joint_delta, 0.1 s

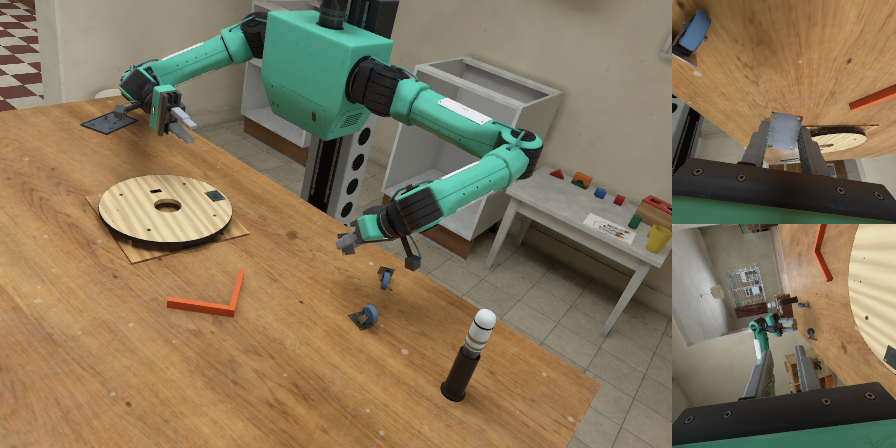R joints 55 31 -54 104 -69 43 -135, 566 56 216, 0 99 -17, -1 -17 -99, 27. L joints 94 89 -101 96 -50 81 75, 469 491 119, -1 -65 -76, 96 -21 17, 35. Torso joints 524. Base. Camera 1305 999 752, -71 -47 -52, -63 75 19

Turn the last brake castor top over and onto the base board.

R492500500498500499491500 L472470493510609446507490 T507 B500500500
